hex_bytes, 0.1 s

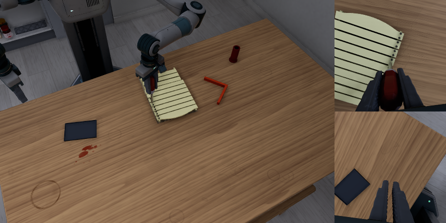R -580 915 691, 0 100 0, -74 0 68, 10. L -53 986 807, 2 100 -1, -67 0 -74, 32. Base. Camera 1133, 2 82 57, 100 -2 0

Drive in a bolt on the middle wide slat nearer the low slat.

800800800800800800EC7800800800800800800FFF800800800
